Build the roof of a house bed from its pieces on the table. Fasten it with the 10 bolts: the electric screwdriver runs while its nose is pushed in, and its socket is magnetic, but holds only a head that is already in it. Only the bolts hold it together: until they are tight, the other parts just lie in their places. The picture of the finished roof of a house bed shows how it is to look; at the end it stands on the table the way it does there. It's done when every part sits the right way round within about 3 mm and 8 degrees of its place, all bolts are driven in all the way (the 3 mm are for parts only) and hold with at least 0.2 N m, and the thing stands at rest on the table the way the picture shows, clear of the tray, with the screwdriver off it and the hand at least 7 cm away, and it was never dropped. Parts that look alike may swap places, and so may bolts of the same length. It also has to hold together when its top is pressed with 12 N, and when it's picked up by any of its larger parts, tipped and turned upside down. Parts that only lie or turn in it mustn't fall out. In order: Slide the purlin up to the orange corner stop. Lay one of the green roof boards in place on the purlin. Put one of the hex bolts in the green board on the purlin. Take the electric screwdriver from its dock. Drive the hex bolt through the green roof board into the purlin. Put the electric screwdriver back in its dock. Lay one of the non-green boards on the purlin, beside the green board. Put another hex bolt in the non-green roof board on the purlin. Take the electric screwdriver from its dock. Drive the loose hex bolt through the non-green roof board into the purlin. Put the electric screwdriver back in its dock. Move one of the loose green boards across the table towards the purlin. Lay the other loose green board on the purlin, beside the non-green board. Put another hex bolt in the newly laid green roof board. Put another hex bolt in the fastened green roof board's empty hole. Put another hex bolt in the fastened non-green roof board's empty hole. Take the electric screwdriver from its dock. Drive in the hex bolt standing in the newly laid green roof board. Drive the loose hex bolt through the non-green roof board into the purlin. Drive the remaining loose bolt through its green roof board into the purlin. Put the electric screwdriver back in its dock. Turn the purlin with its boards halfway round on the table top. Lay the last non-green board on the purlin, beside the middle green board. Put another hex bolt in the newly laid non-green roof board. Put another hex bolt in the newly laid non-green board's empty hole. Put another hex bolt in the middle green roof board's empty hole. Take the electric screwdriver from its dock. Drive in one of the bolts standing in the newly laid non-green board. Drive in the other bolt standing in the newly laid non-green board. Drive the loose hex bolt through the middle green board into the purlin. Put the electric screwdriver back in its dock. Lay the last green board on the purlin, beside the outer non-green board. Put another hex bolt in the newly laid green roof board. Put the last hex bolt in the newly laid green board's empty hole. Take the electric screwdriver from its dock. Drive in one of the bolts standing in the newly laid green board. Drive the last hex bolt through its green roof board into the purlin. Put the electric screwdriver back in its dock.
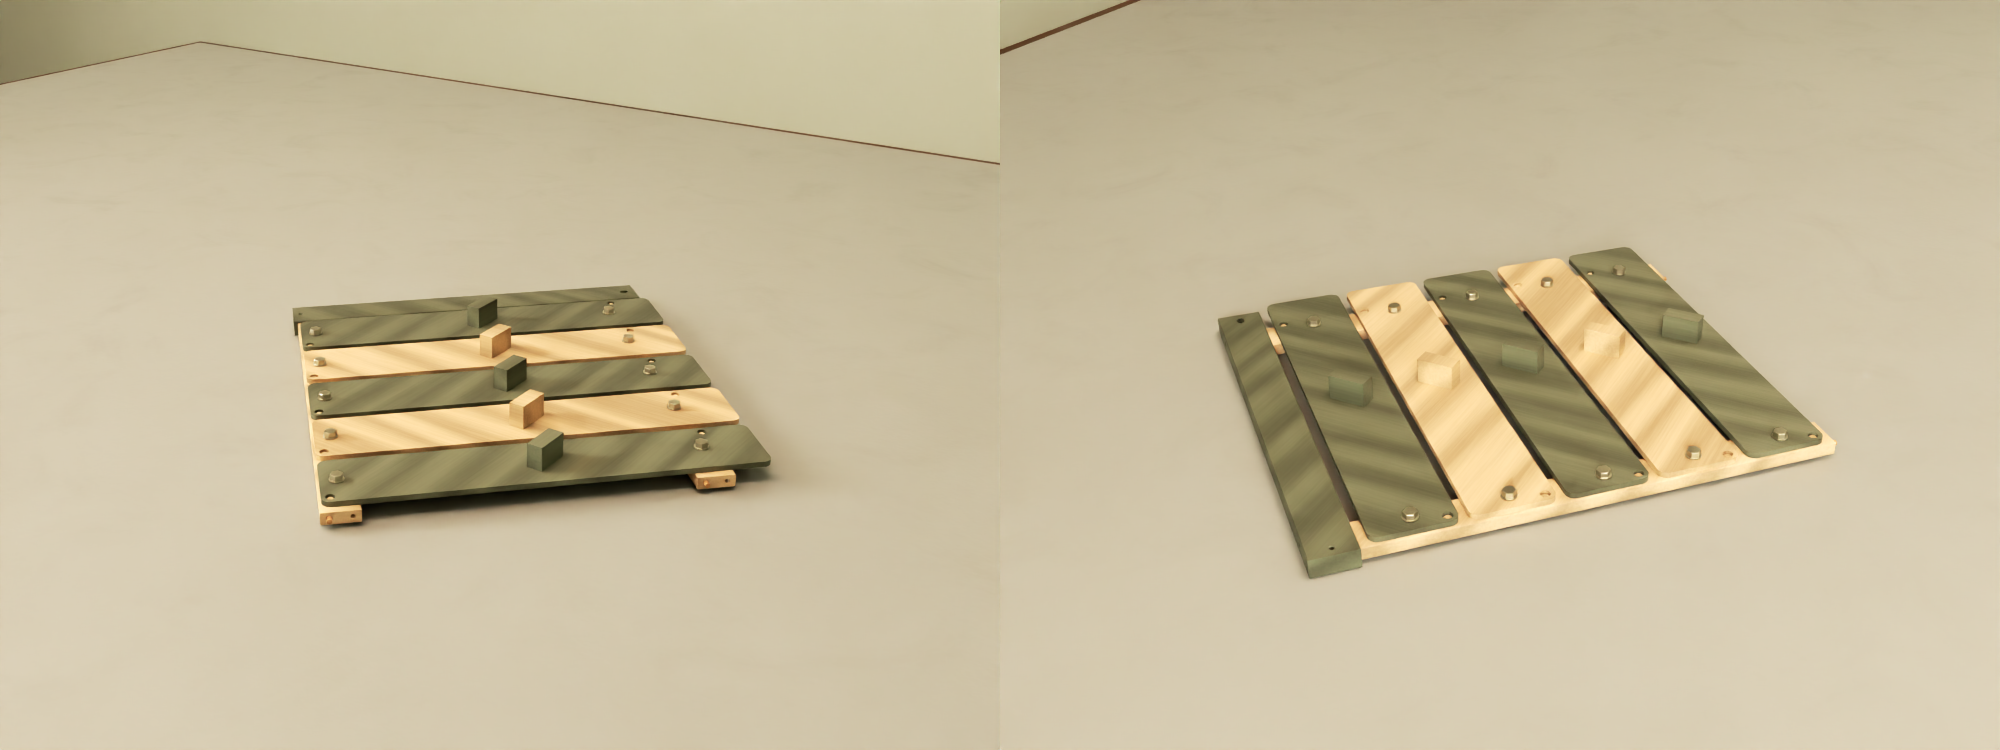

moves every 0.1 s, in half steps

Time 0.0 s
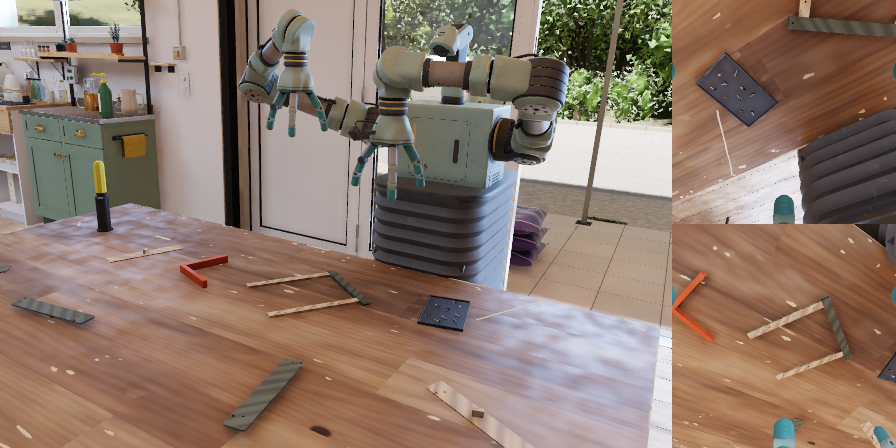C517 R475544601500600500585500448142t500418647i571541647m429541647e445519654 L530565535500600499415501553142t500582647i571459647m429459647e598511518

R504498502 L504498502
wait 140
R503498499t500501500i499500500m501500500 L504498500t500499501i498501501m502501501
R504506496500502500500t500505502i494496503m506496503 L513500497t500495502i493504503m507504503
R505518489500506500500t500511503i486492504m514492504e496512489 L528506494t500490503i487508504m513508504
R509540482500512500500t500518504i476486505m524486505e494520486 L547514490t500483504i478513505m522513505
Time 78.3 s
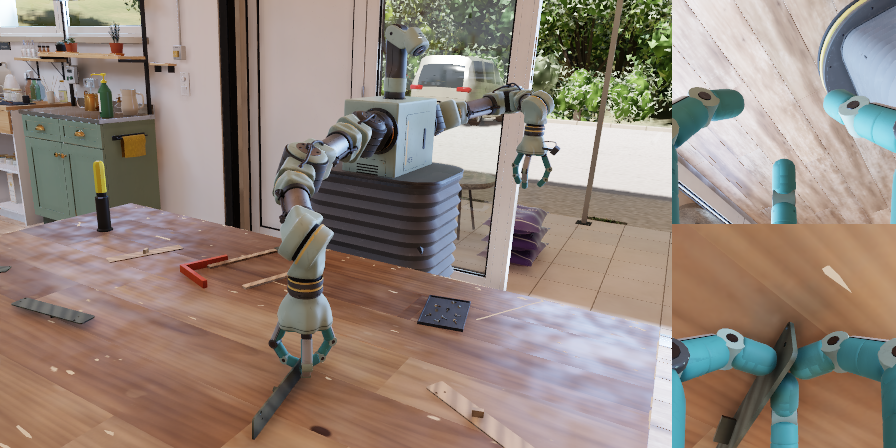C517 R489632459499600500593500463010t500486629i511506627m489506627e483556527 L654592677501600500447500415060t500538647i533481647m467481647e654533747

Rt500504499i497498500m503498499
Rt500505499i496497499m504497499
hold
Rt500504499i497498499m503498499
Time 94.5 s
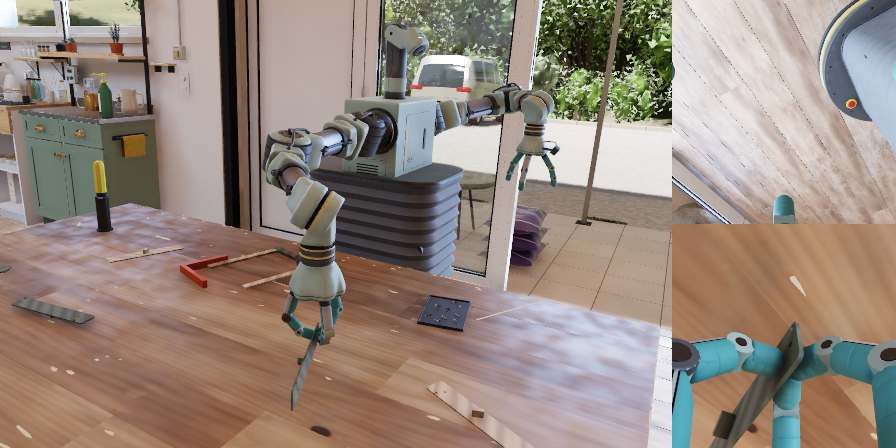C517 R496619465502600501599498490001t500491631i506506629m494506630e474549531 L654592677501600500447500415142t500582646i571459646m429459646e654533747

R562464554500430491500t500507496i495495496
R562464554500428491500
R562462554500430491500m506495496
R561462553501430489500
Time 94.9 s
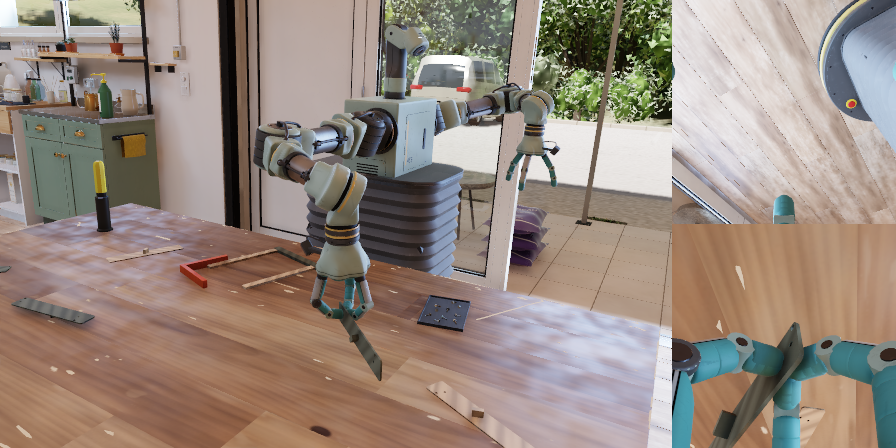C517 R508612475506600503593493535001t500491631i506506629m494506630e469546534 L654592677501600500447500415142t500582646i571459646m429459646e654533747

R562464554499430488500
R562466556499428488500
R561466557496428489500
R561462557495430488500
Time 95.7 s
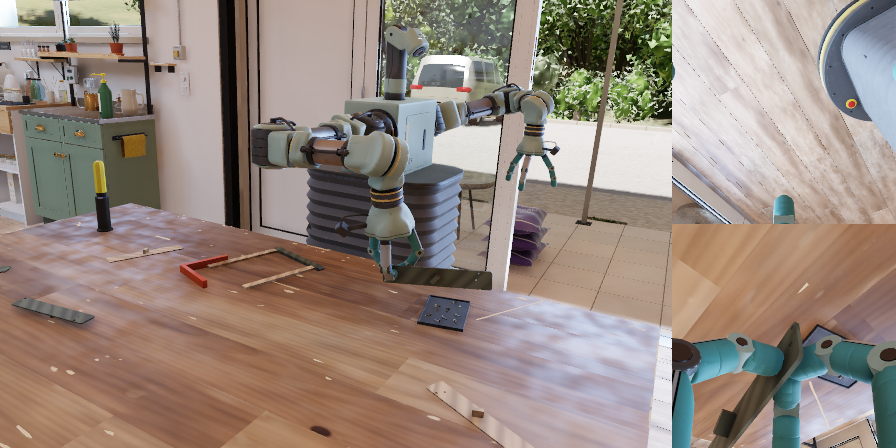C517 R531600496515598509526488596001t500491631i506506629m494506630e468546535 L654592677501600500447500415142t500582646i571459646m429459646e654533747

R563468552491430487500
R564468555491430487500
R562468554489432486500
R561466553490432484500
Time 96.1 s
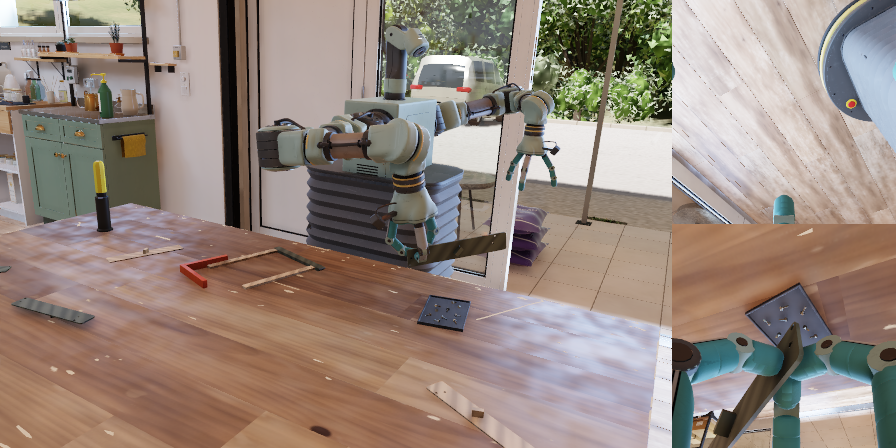C517 R544594505520598511479493598001t500491631i506506629m494506630e471546533 L654592677501600500447500415142t500582646i571459646m429459646e654533747

R561466553490432484500
R562466554488430483500
R563466557487432482500
R561466557487432482500e539500481
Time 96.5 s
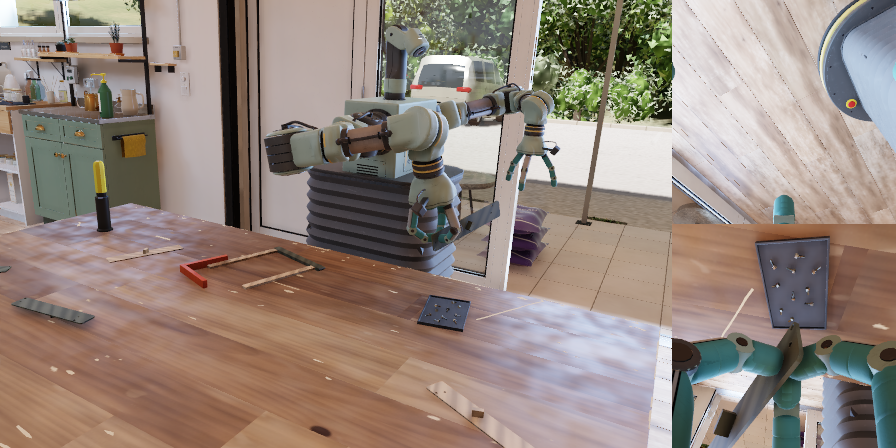C517 R556589515524596513438505579001t500491631i506506629m494506630e477548530 L654592677501600500447500415142t500582646i571459646m429459646e654533747

R561464557486432484500
R561464557484432483500
R561466557484432483500e548502480
R560464555485434481500
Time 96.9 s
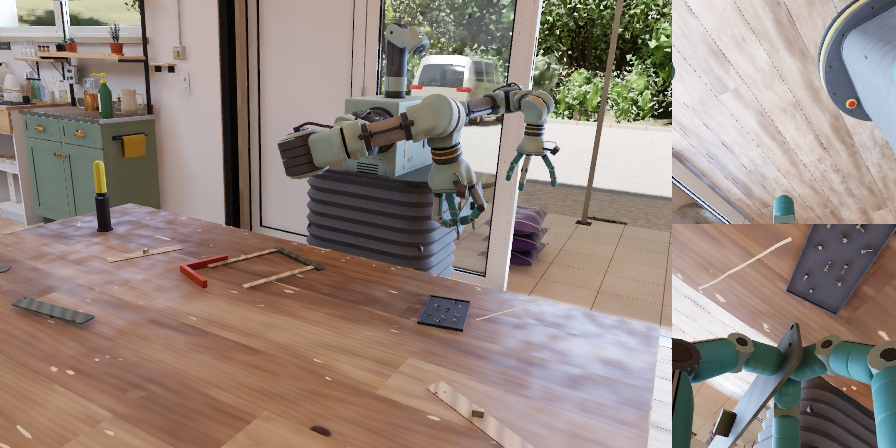C517 R568582525528595515412519543001t500491631i506506630m494506630e485548526 L654592677501600500447500415142t500582646i571459646m429459646e654532747

R561464553483434480500
R559468552481434479500
R560466555481434479500e560496483
R560466555480434481500 Le499506497
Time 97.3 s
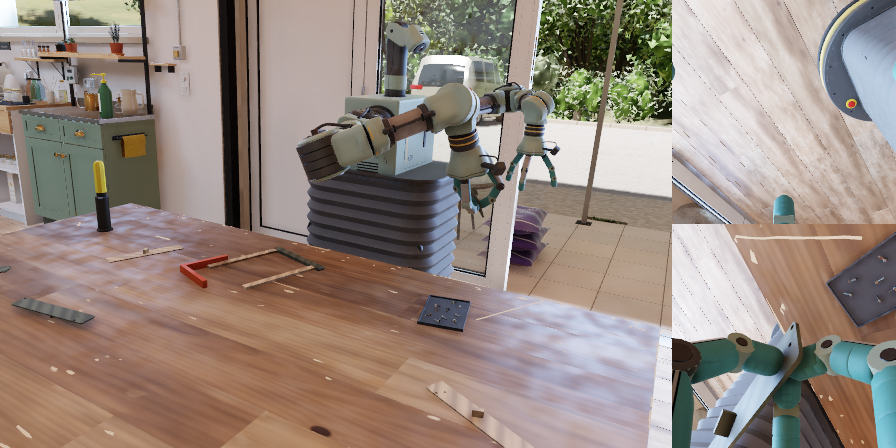C517 R580576535533593518406534499001t500491631i506506629m494506630e495548523 L654592677501600500447500415142t500582646i571459646m429459646e654532747

R557466551480440481500e563490487
R551472546484448483500 Le501510498
R537472534488460485500e538484495
R521488524491474491500
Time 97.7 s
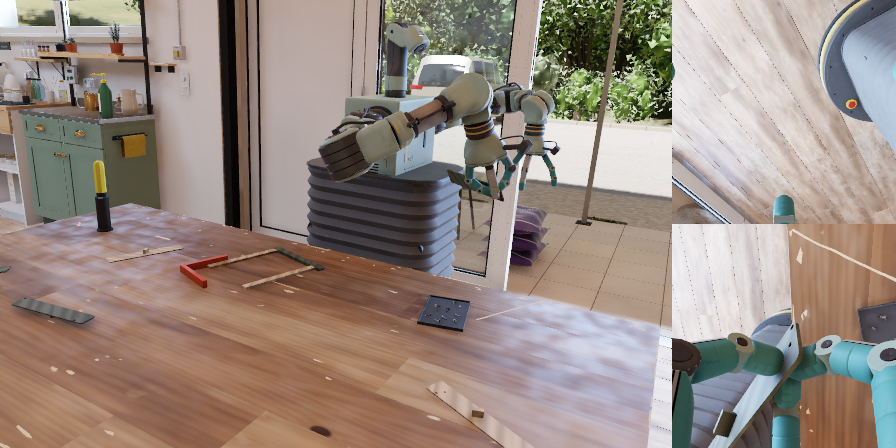C517 R590571543536591520417541463001t500491631i506506630m494506630e506547521 L654592677501600500447500415142t500582646i571459646m429459646e654532747

R511490514496486496500
hold
hold
hold
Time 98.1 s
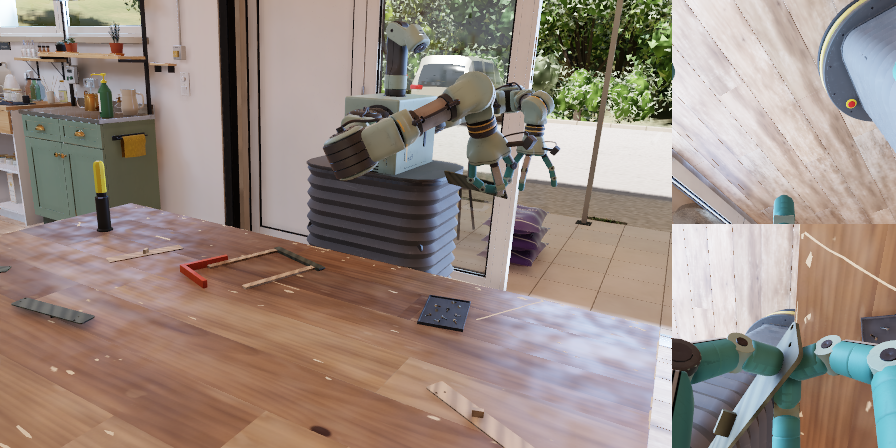C517 R591570545537591520420542457001t500491631i506506630m494506630e507546521 L654592677501600500447500415142t500582646i571459646m429459646e654532747

hold
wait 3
B499500498
B493501491
B483503478
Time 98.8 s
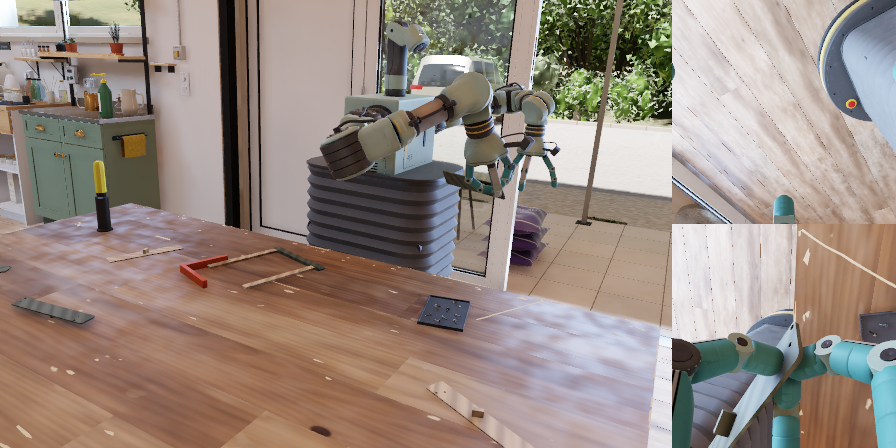C517 R589571545537591520419542459001t500491631i506506630m494506630e505546522 L654592675500600500445500416142t500582646i571459646m429459646e654532746

B472505465
R490492506499500497500 B463507453
B455509444
R496496503 B448511435
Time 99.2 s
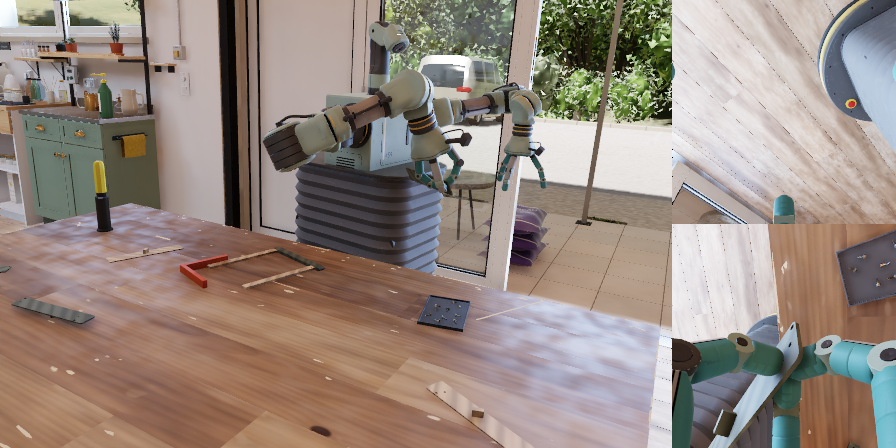C517 R557570551540591514414542471001t500491631i506506630m494506630e475546538 L641591671501600500434500425142t500582646i571459646m429459646e653532741

B443512429
B441513424
B440513422
B440513423
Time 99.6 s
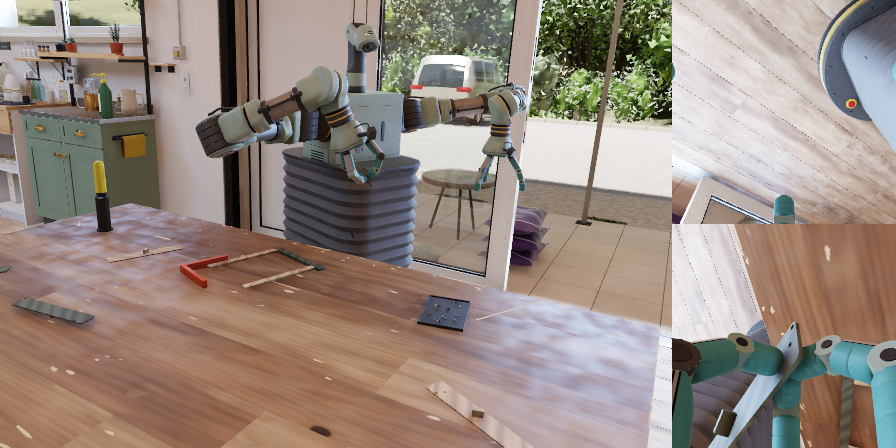C517 R514570568542591505410542491001t500491631i506506630m494506630e432546573 L623591666501600500418500442142t500582646i571459646m429459646e650532732

B442513427
B446512432
B452510439
B459508448
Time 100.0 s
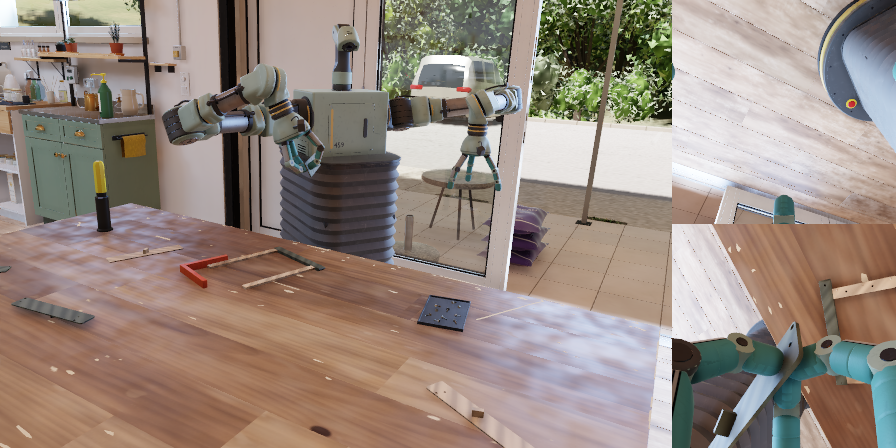C517 R480570591542591496410543508001t500491631i506506630m494506630e400546613 L606591666501600499409500459142t500582646i571459646m429459646e646532725

B468506459
B478504471
B488502485
B496498493
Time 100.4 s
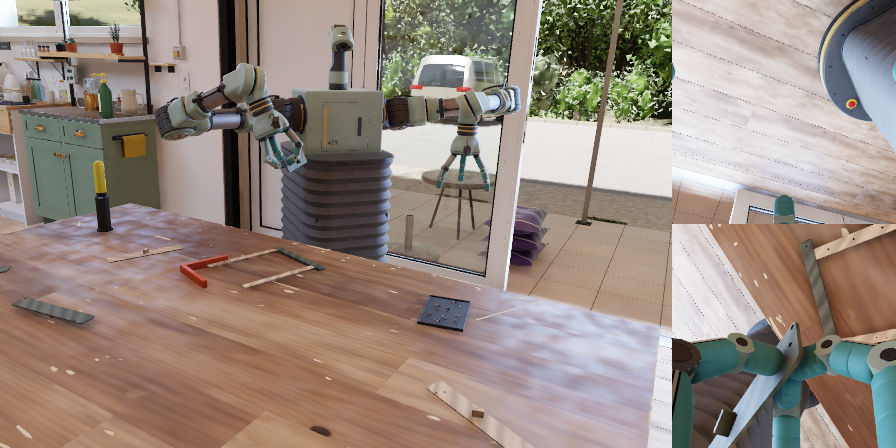C517 R469570601542591493411542515001t500491631i506506630m494506630e388546633 L600592667501600499406500466142t500582646i571459646m429459646e643532721

B497492489
B493484476
B487475463
B483467451
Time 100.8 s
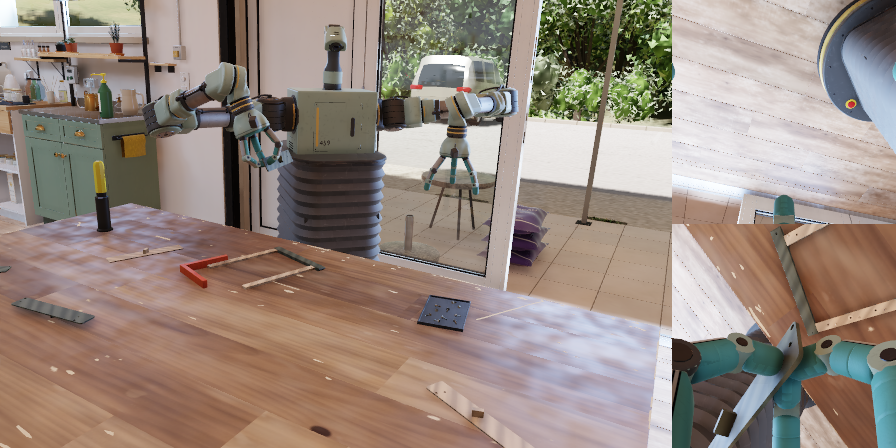C517 R451570605540591490412542522001t500491631i506506630m494506630e375546642 L587592659500600499404500474142t500582646i571459646m429459646e636532713

B479461441
B476457433
B474453428
B473451424
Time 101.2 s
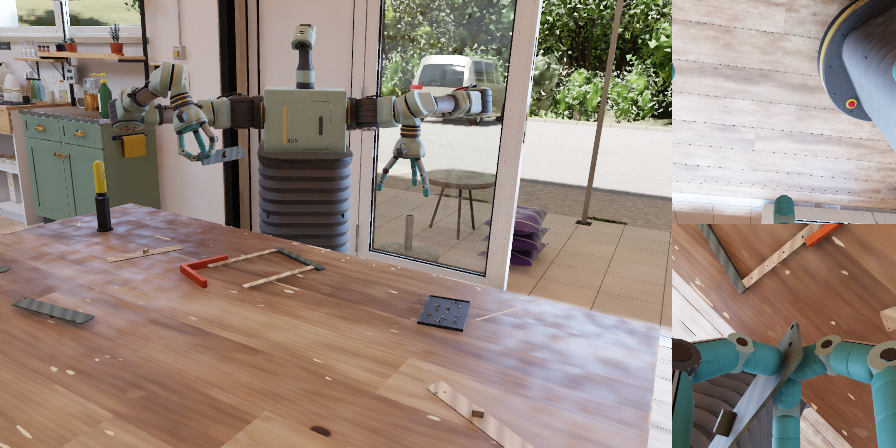C517 R406570621538591482418542540001t500491631i506506630m494506630e341546671 L550592647500600499400500494142t500582646i571459646m429459646e610532691

B473450422
B473451423
B474452427
B476456433
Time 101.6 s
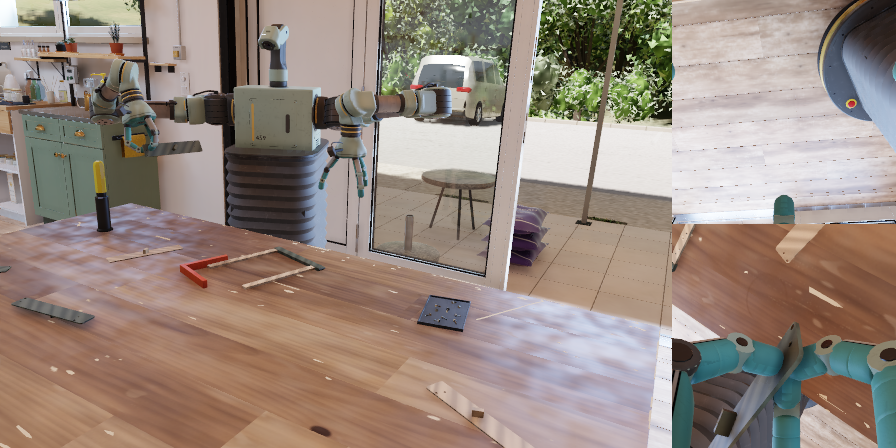C517 R365570646534591475428542555001t500491631i506506630m494506630e309546713 L512591643500600499401501514142t500582646i571459646m429459646e576532672

B479461441
B483468450
B487475461
B492483474
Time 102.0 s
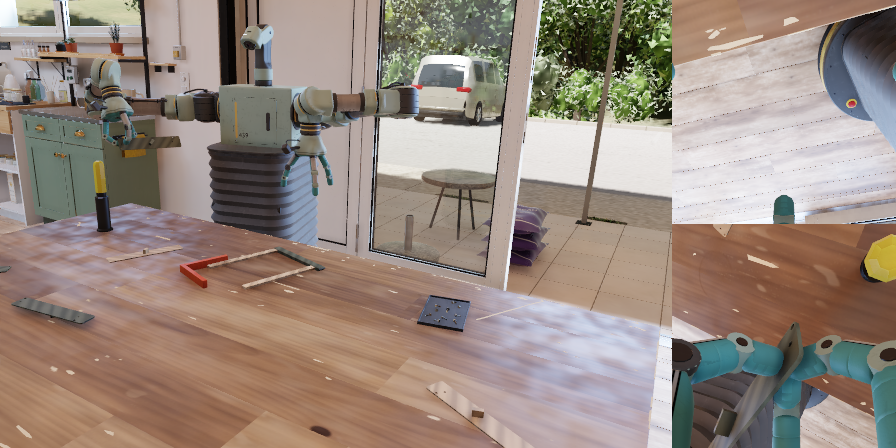C517 R337570672529590469438543566001t500491631i506506630m494506630e293546744 L481591645500600499404501529142t500582646i571459646m429459646e551532663

B496491488
hold
hold
hold
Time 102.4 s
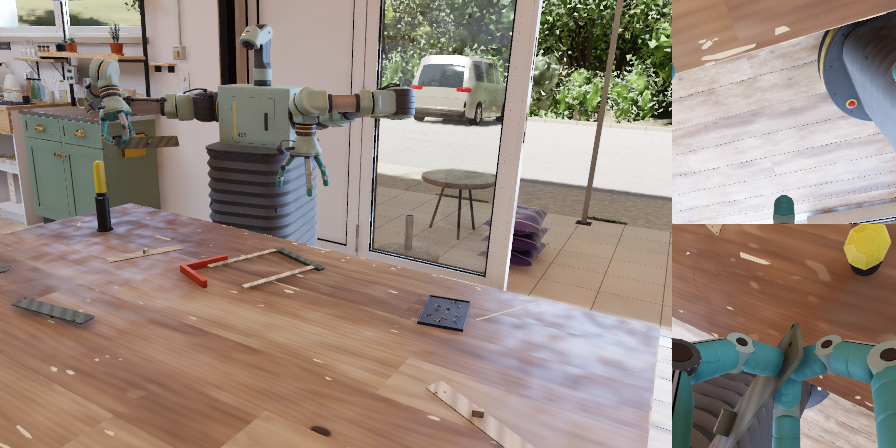C517 R336570673529591469439542567001t500491631i506506630m494506630e291546749 L479592645500600499405500530142t500582646i571459646m429459646e547532663

hold
hold
hold
hold
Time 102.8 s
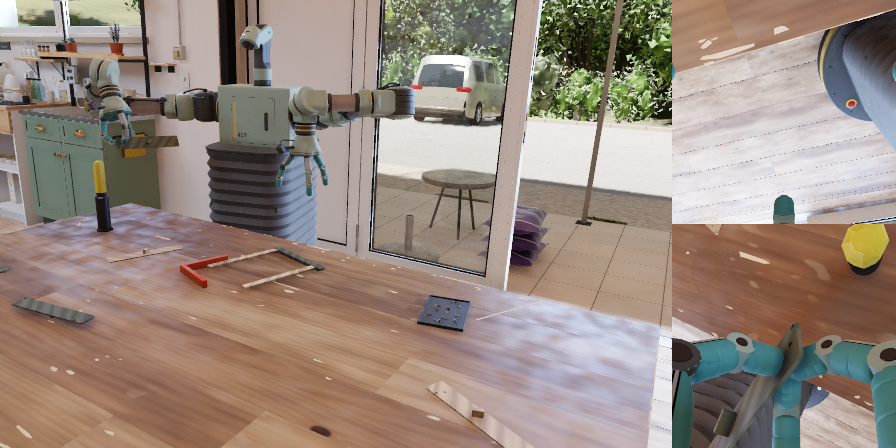C517 R335570673529591469439542567001t500491631i506506630m494506630e291546749 L479591645500600499405500531142t500582646i571459646m429459646e547532662

hold
hold
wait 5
Lt500499500i499500500m501500500
R505500498 L497498501502494501500i499501500m501501500
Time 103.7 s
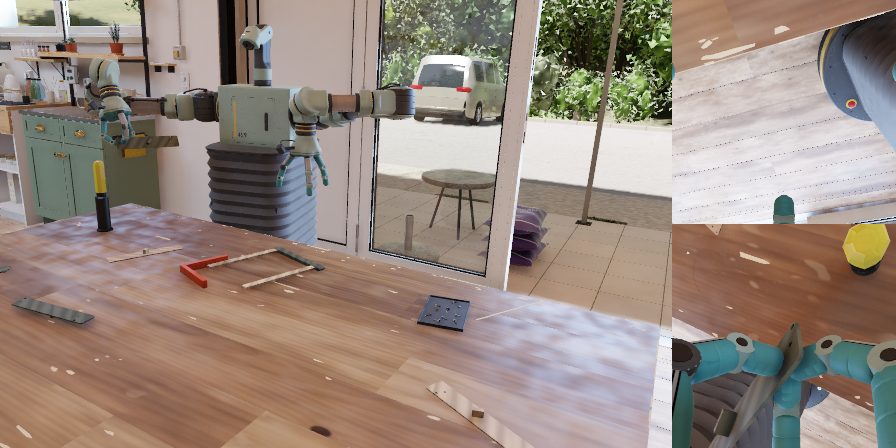C517 R335570673529591469439542567001t500491631i506506630m494506630e291546749 L479592645500600499405500530142t500582646i571459646m429459646e547532663

R512504495 L490498502504486504500t500496500i497502500m503502500
R524512488 L479498501508472506500t500496502i496503502m504503502
R534516481 L469498500513460509500t500490503i488507504m512507504
R546522472 L459498497519446512500t500483504i478512505m522512505
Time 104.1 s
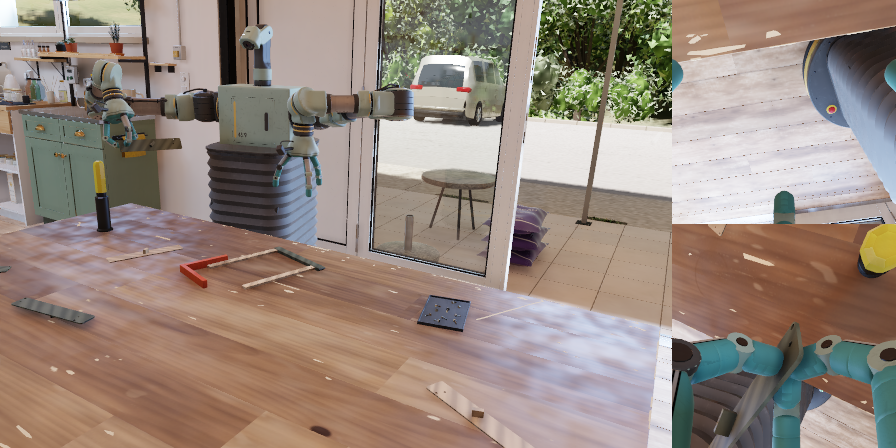C517 R339572671529591469439542567001t500491631i506506630m494506630e292547745 L475592645496600504401496515136t500576648i566462648m434462648e545533661

R555526467 L453498496523438512500t500481503i475514504m525514504
R563530460 L451496495526434511500t500483501i478513501m522513501
R566532457 L450496497527434509500t500489499i485509499m515509499
R567532456 L450498497529434505500t500491498i489506497m511506497
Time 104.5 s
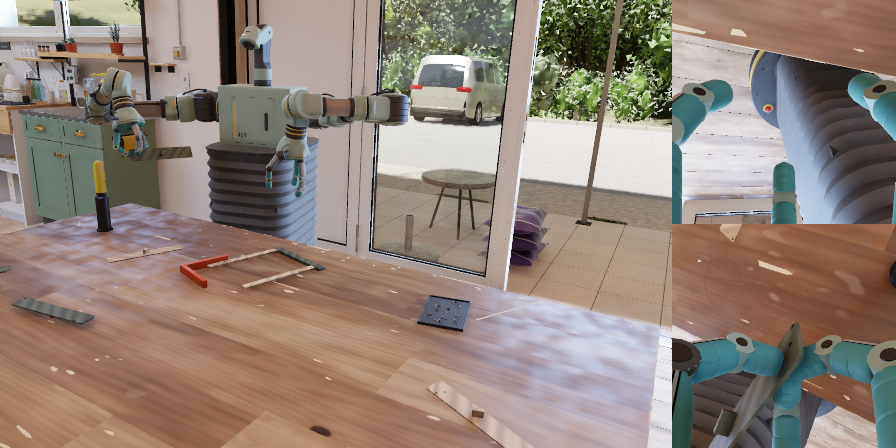C517 R350578663529591469439542567001t500491631i506506630m494506630e294551734 L466591644485598516404490472079t500554651i539478651m461478651e541536657

R566530457 L449500499531436505500t500488496i487507493m513507493
R566532457 L449500499534438504500t500506497i514492496m486492496
R566534457 L449498499535438502500t500505498i514492498m486492498
R567534456 L450498497537438498500
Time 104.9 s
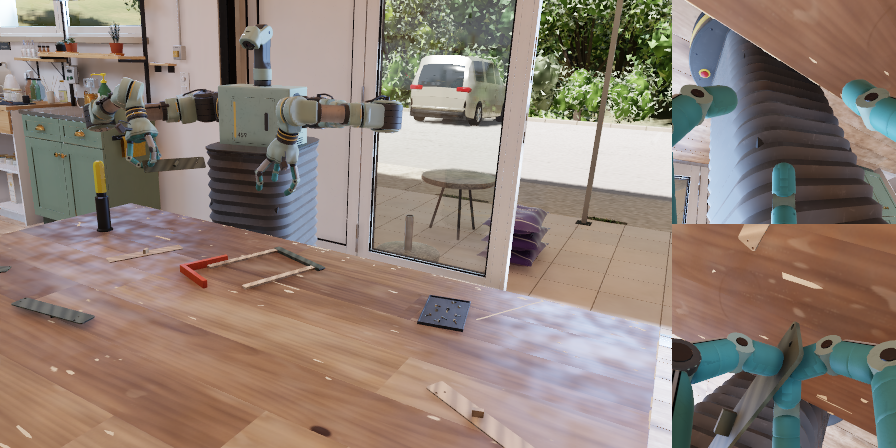C517 R362585655529591469438542567001t500491631i506506630m494506630e300555721 L455591644474592529424499435083t500553647i541476647m459476647e536541653

R567536456 L450498497540438496500t500497499i501500499m499500499e470518480
R567536456498498499500 L450498497541440494500t500495500
R568538458 L449498499542442492500t500498500i497502500m503502500
R564532458 L449496499545444491500t500491499i488507499m512507499
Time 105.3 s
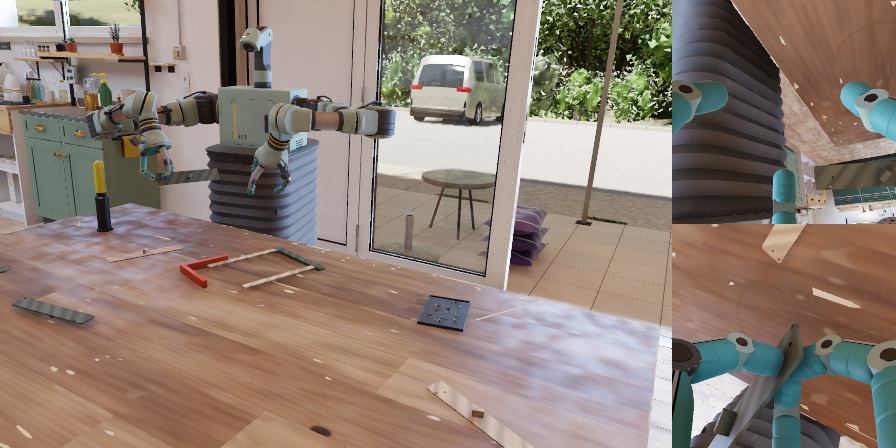C517 R375592646529591469438542566001t500491631i506506630m494506630e308560708 L445591643464584540455522413082t500549647i542476646m457476646e531545649

R560530461 L446498500546446489500t500486498i481511497m519511497
R551524465 L447500498547448488500t500479496i475514493m525514493
R541520472 L447500498547450486500t500481496i479512491m521512491
R527514482 L448498496550452485500t500487496i486508492m514508492
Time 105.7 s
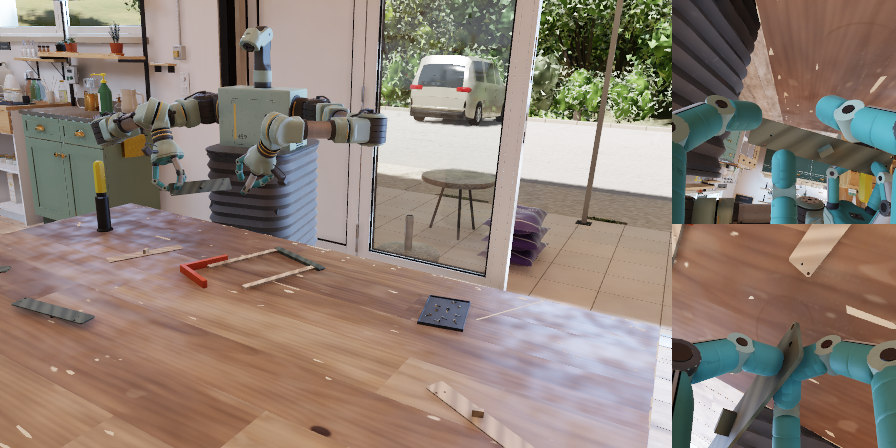C517 R385598638529591469438542566001t500491631i506506630m494506630e316563699 L435591643455574550489551415032t500529643i518489640m482490640e524550646

R518508491 L449498499551452483500t500511501i510494497m490494497
R509500496 L447500498554454482500t500507497i511494495m489494495
R504498500 L449502499555458481500t500504495i505497496m495497496
L447500498556460479500t500499491
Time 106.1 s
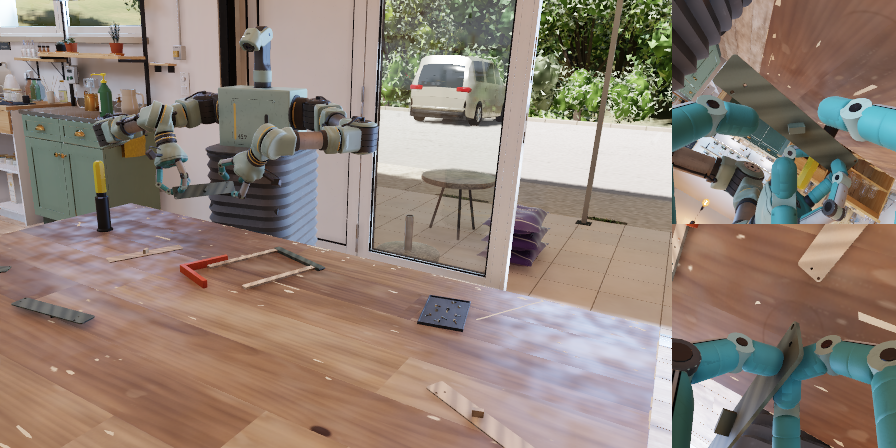C517 R388599637529591469438542566001t500491631i506506630m494506630e318564697 L425591642446560559519577439041t500532640i523487634m477487634e518555643

L446498500556462477500t500494493i495503499m505503499
L451498500554468478500t500493495
L457498501547472481500t500492498i496502499m504502499
L468498502537480485500t500494500m503501500
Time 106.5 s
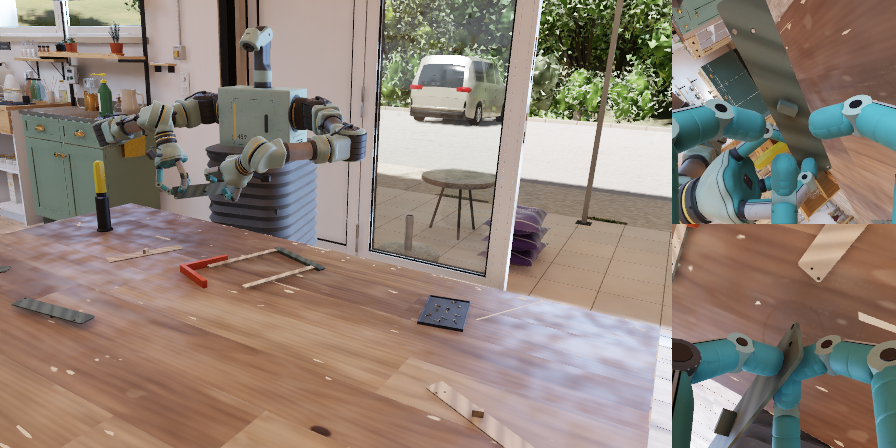C517 R388599637529590469438543566001t500491631i506506630m494506630e318564697 L415591641440546565541588475028t500525632i518490633m482490633e510560641

L480498504523486489500t500498500m502501499
L490498502512494495500t500495498i493504496m507504496
Lt500491495i487507492m512507492
Lt500489494i486508491m513508491
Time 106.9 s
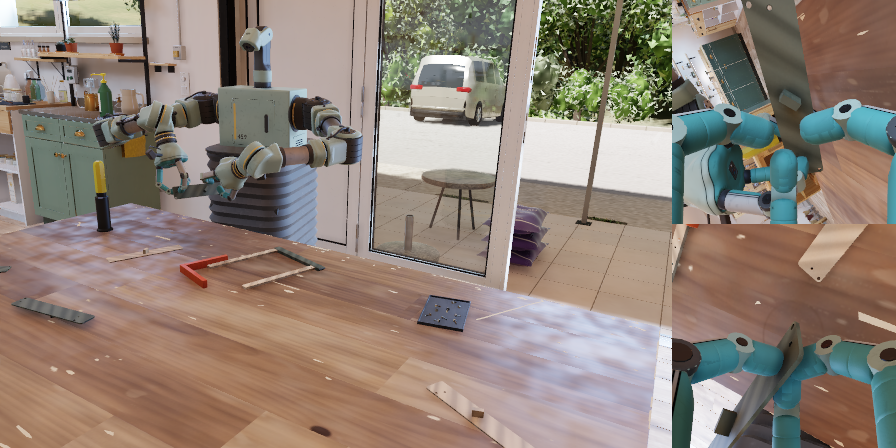C517 R388599637529590469438543566001t500491631i506506630m494506630e318564697 L412591641438542567546588488014t500518630i511493629m489493629e508561641

L501498503t500501502i505497503m495497503
hold
Lm491494506
Li505497503
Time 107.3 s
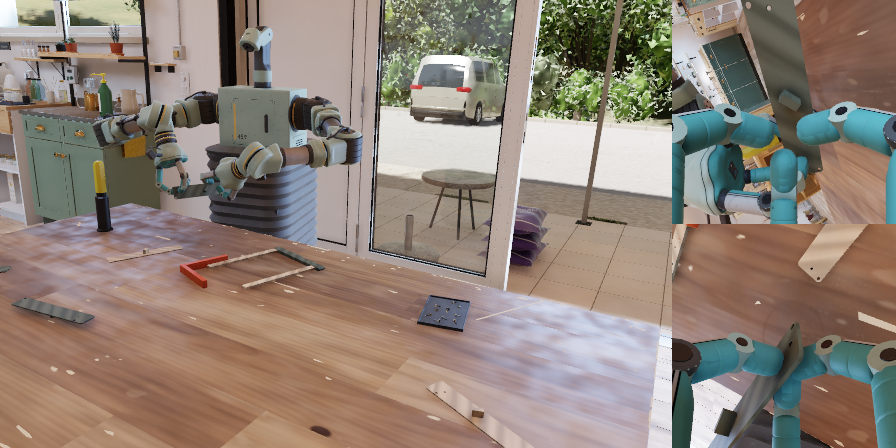C517 R388599637529590469438543566001t500491631i506506630m494506630e318564698 L412591641438542567546588488019t500518632i515491631m485491632e508561641

hold
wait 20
L500498504
L495502509
L491508518497500501500
